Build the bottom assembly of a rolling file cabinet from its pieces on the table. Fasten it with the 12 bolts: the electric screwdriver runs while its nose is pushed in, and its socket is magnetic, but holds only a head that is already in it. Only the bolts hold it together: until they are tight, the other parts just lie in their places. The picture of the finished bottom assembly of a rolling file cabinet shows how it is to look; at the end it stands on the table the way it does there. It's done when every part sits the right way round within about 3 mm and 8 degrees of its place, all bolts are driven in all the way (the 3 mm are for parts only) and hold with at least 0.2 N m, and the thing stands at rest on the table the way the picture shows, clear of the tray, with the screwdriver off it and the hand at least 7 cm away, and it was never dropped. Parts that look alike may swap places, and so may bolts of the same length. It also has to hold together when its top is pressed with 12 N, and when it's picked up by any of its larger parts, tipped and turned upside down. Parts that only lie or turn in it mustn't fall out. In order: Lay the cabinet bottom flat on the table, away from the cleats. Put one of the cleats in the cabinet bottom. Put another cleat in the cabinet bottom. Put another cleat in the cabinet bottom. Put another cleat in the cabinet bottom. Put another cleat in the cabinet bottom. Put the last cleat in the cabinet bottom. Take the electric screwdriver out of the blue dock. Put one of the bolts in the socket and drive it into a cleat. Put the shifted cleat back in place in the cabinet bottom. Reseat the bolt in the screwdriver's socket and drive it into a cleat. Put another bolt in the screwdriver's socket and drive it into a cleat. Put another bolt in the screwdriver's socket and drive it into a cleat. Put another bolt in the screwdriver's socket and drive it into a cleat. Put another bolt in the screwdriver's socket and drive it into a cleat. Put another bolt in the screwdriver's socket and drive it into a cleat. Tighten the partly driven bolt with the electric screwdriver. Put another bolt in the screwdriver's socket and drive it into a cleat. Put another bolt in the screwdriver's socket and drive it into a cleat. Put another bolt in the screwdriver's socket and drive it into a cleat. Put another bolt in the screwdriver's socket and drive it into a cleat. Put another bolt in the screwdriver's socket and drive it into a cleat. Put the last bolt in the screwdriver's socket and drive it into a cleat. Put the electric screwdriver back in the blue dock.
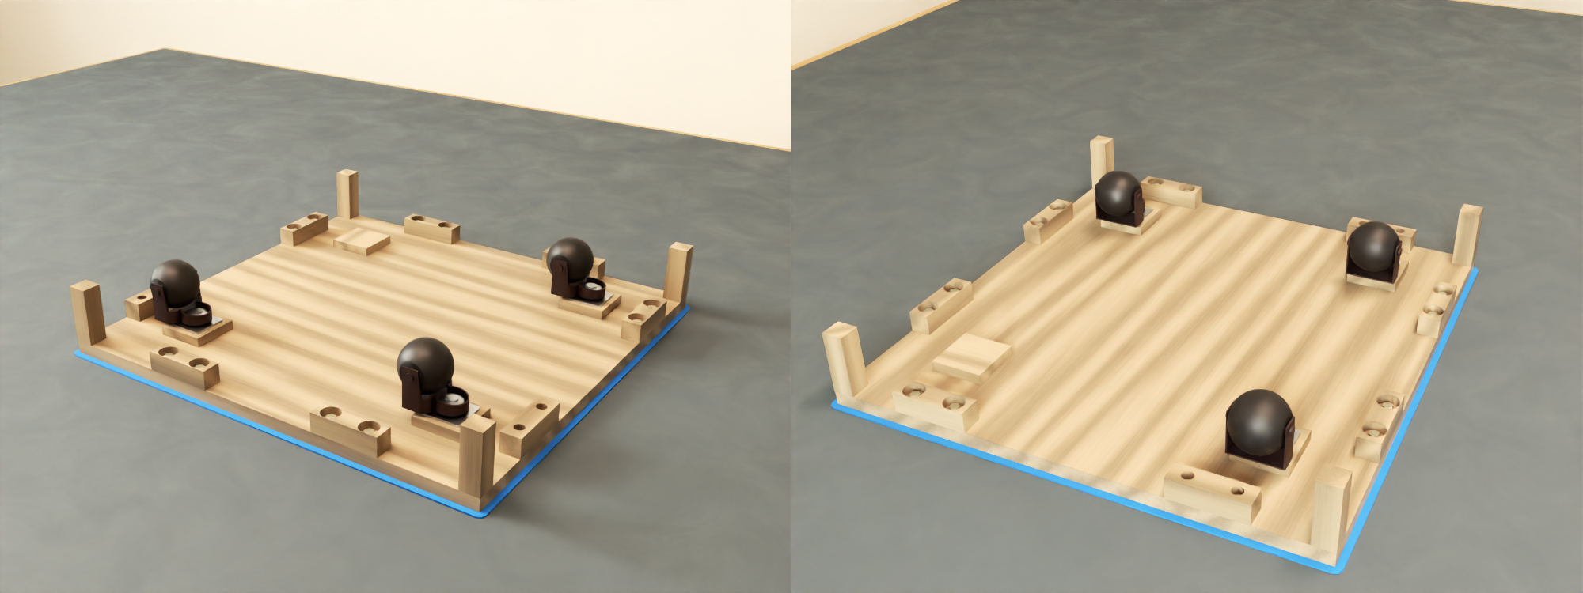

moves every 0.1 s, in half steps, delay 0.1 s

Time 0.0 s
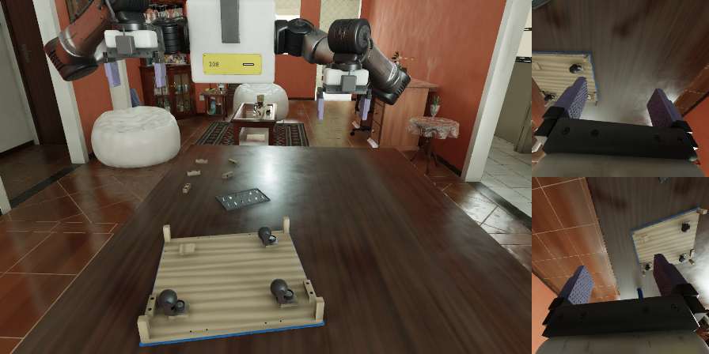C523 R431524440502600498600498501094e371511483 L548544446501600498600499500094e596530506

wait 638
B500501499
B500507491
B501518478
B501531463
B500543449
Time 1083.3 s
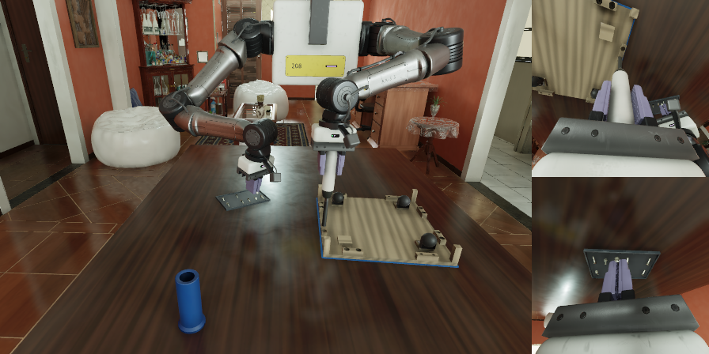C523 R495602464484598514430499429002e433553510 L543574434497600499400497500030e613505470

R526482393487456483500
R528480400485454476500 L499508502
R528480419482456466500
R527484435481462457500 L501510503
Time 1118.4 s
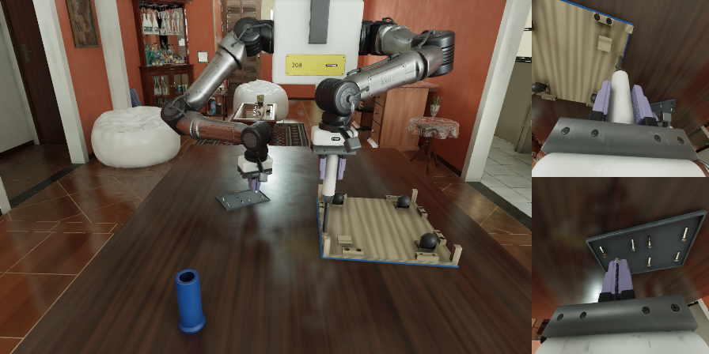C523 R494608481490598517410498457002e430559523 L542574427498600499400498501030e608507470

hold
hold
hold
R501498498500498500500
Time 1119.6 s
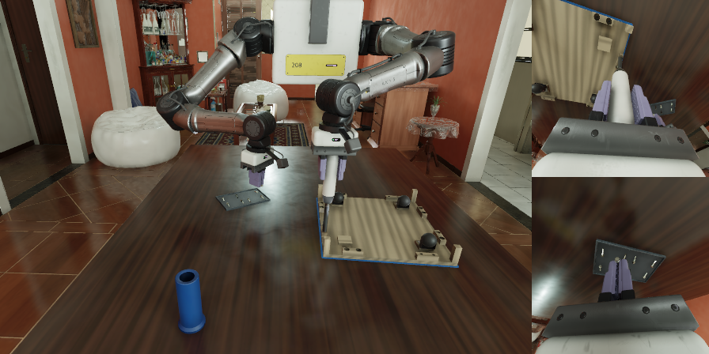C523 R497599471494600503446499416002e430553515 L543574427498600500400498501030e608507470

R517484457480460459500
R518486460481468451500
R521490463481476445500 L499508502e500496500
R522492467482482441500
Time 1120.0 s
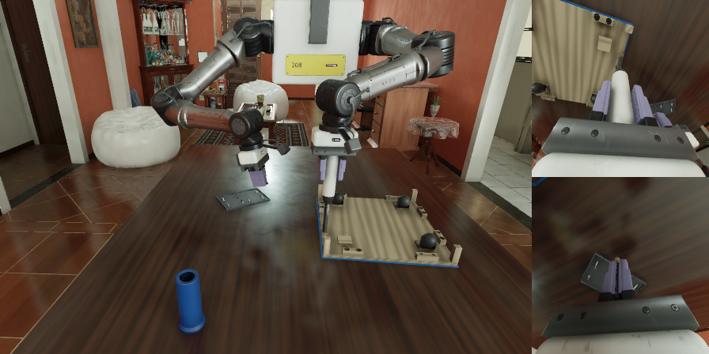C523 R501595463524597492471499404002e425550517 L543574427498600500400498501030e608507470

R522494472485488440500 L499508502
R524498474485490438500e495528539 L500510500
R523502476486494436500
R522506478486498436500
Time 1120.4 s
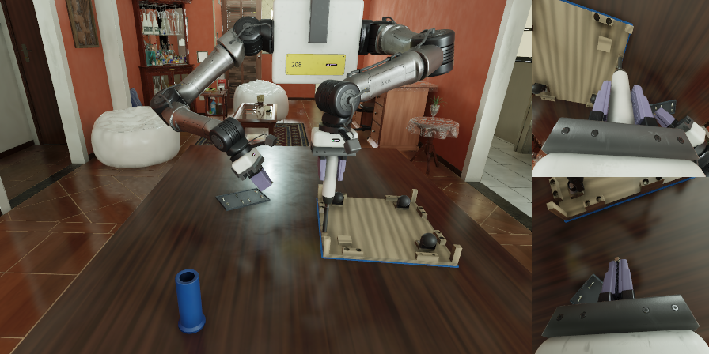C523 R506594457563577486480499402002e422552524 L542575427498600500400498501030e607506470

R522504478488500437500
R520504479489498441500
R514504484491498452500
R510502489493500466500
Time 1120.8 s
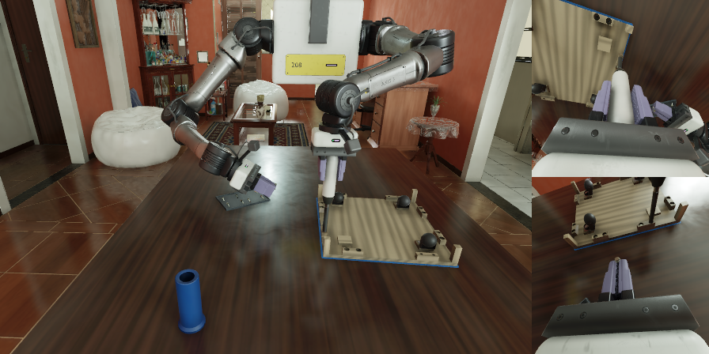C523 R509594453589542482481499402002e428562531 L543575427498600500400498501030e607507470

R504500493
R501500498498500495500 L499506502
hold
hold
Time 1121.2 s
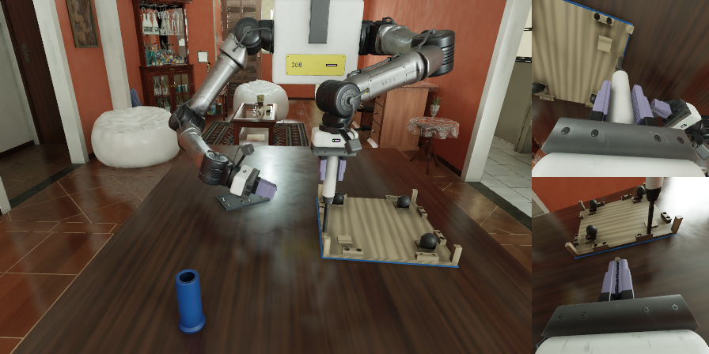C523 R510595451593532481480498402002e433567533 L543575427498600499400498500030e608507470

hold
R502500501
hold
hold
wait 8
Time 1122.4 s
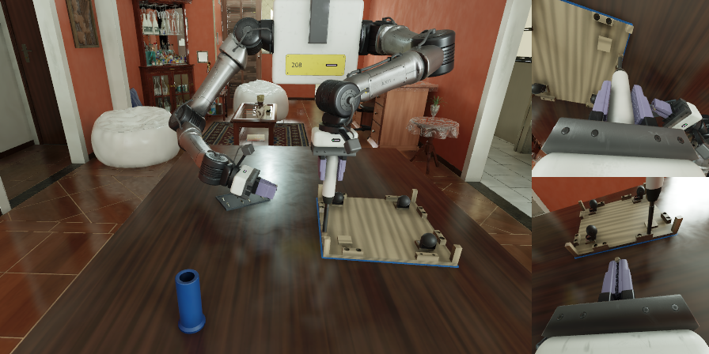C523 R510595451593532481480498402002e433567533 L543575427498600499400498501030e608507470

hold
L499498502
L499488502
L499478502
L500466500
L500462500
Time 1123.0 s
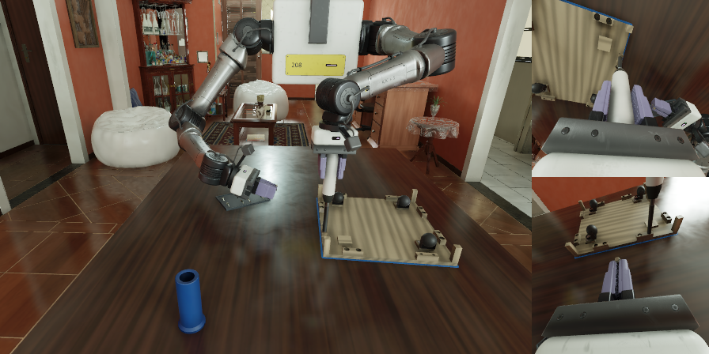C523 R510595452593532481480499402002e433567533 L542573427497600498400497501030e608506470

L502466501
L501476503
hold
hold
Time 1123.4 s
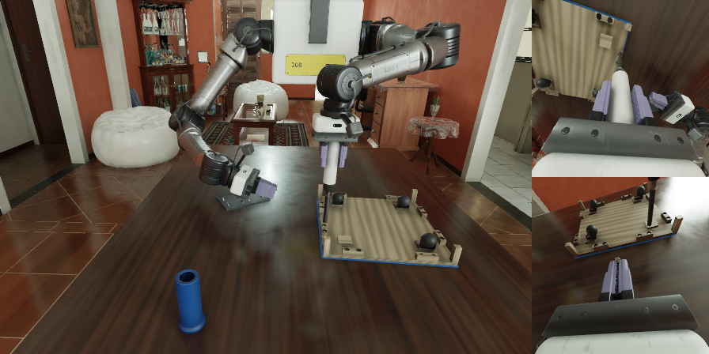C523 R510595452593532481480498402002e433567533 L543566427497600499400497501030e610502470

hold
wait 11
L501494498
L499472497
L497448497e501466498
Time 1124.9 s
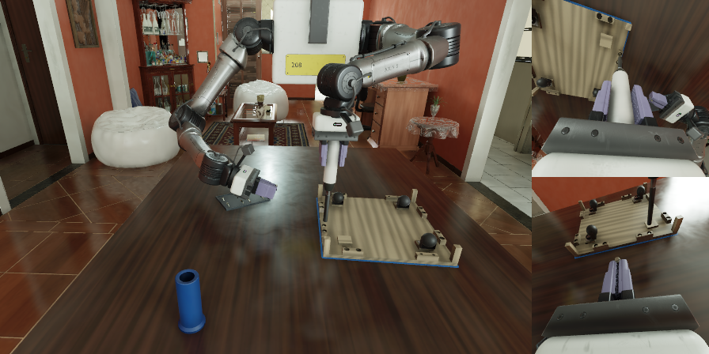C523 R510595452593532481480498402002e433567533 L543566427497600499400497501030e610502470

L496424499
L492416506500502500500
L476426521500508500500
L455452537500516500500
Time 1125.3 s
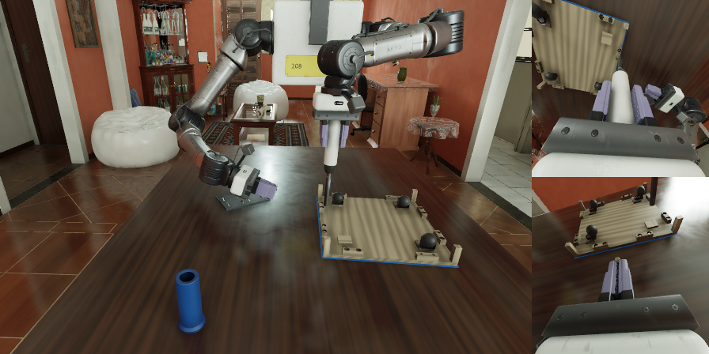C523 R510595451593532481480498402002e433568533 L542553428497600499400497501030e610494470

L435476554500522500500e464480500
Re504498501 L423492562500524500500
L418498567500526500500
L419496563500526500500
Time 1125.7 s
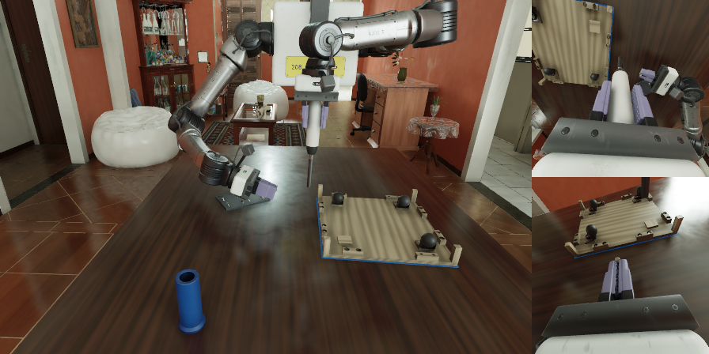C523 R510595452593532481480499402002e432568533 L530546437497600499401497515030e604490470

L429500558500524500500
L442498552500520500500
L461504533500514500500
L478510516500508500500
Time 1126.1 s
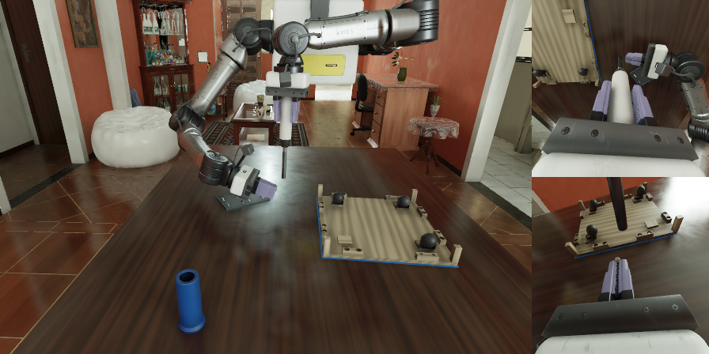C523 R510595452593532481480499402002e433567533 L516546449497600499405498531030e594489470

hold
hold
hold
hold
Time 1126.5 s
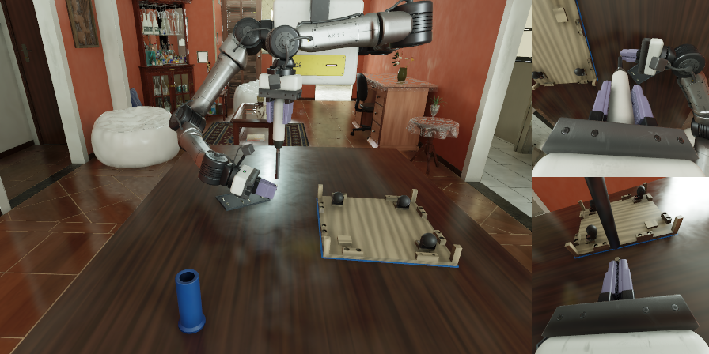C523 R510595452593532481480498402002e433567533 L513548451497600499406498535030e591491470

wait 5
L500500500
L497500503
L496502507
hold
hold
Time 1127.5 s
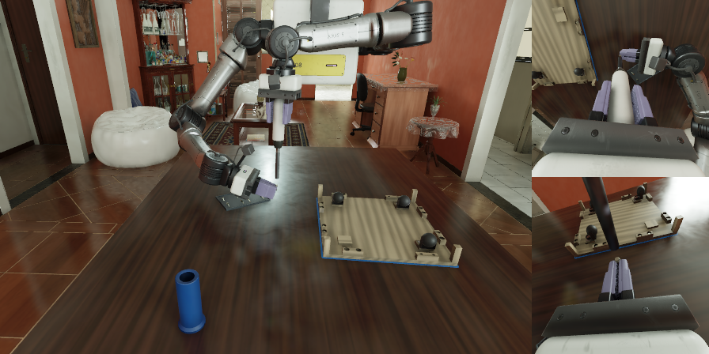C523 R510595451593532481480498402002e433567533 L513548452497600499406498535030e591491471

hold
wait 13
L501500498
L501508498
L501514496
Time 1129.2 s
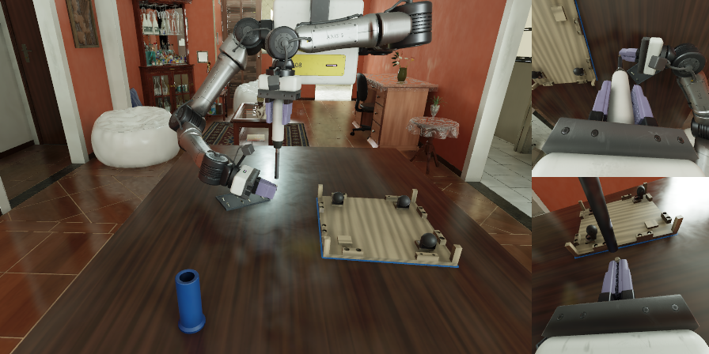C523 R510595451593532481480498402002e433567533 L513548452497600499406498535030e591491471

L501518498
L503514499
L502508501
hold
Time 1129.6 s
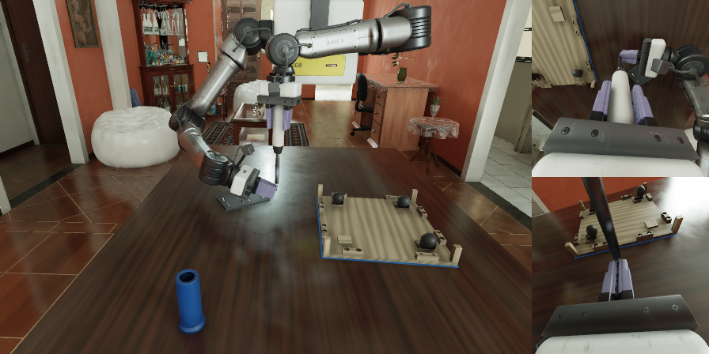C523 R510595452593532481480498402002e433567533 L513552452497600499406497535030e591493470

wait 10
L498500499
L498502499
L497506501
hold
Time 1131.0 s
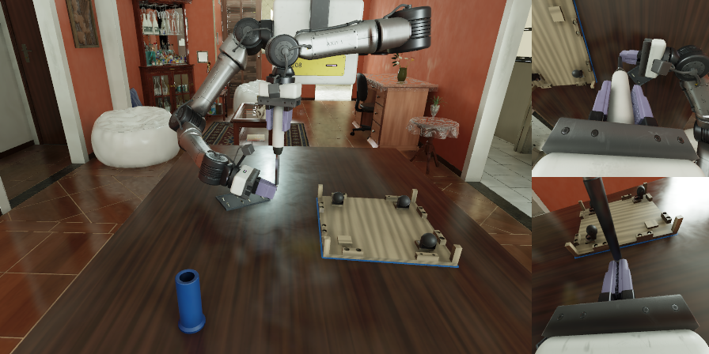C523 R510595451593532481480498402002e433567533 L513552452497600499406498535030e591493470

R500498500500498500500 L500504500
R501496498500494500500 L500502500
R501496498501490498500
R501496498501490498500
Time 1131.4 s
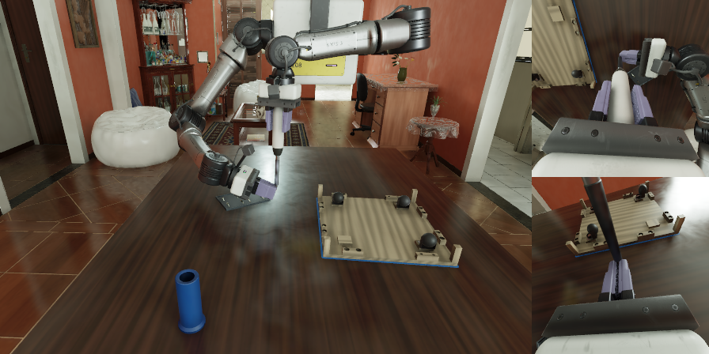C523 R510595451593533484483499401002e433567532 L513553452497600499406498535030e591494470

hold
R498498499500504500500
R498498499498510499500
R498496499499514497500
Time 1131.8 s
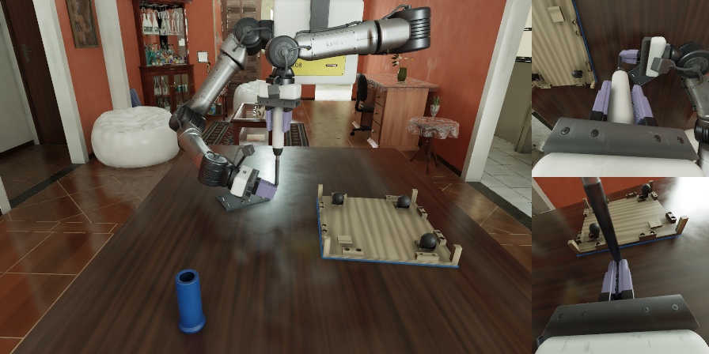C523 R510595451593532485484499401002e434567531 L513553452497600499406498535030e591494470

R500498500501514498500
R502500501500514500500
R500500500500508500500
R500500500500498500500
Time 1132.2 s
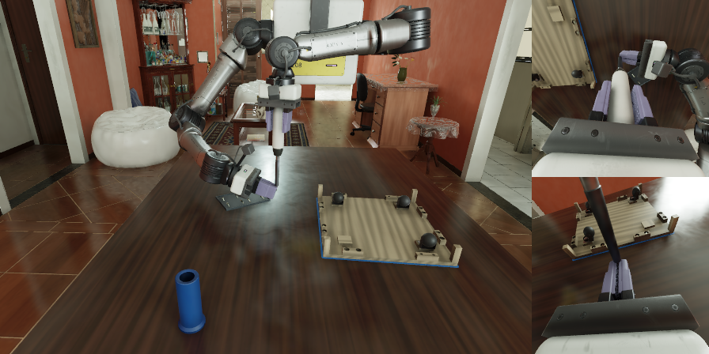C523 R510594451592532476475498403002e432567534 L513553452497600499406498535030e591494470

R498500499500492500500
R501500498500490500500
R501500498500492500500
hold
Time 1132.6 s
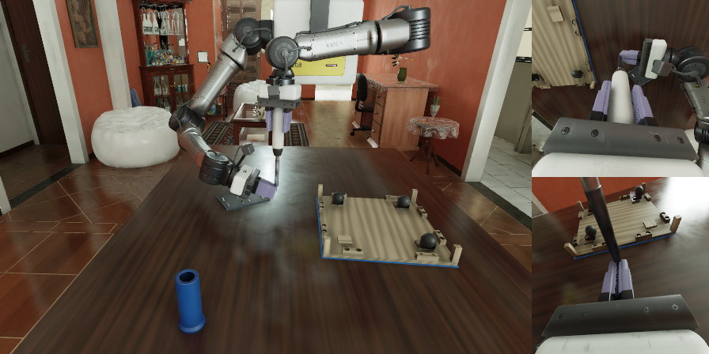C523 R510595451593532480480499402002e433567533 L513553452497600499406498535030e591494470

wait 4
L500498500502500501500
hold
hold
R500500500
hold
hold
hold
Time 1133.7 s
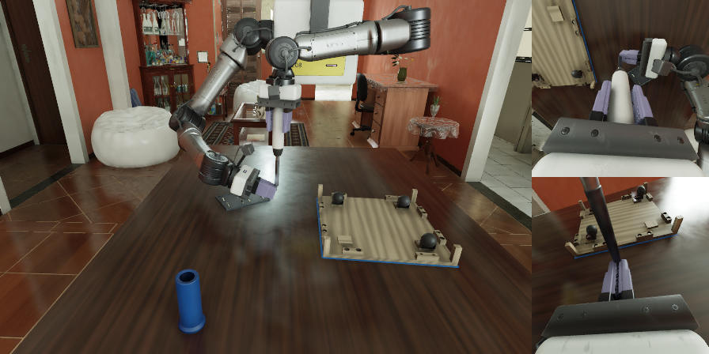C523 R510595451593532481481499402002e433567533 L513553452497600499406498535030e591494470

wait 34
R500500500500500500515
R500500500500500500508
hold
hold
R494500500
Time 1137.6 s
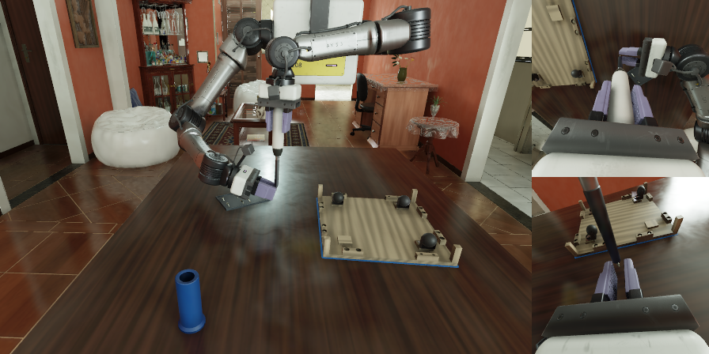C523 R510595451593532481481499402012e433567533 L513553452497600500406497535030e591494470

R473502504
R456504510501494504500
R455502514501478515500
R462498512500462525500 L506498500
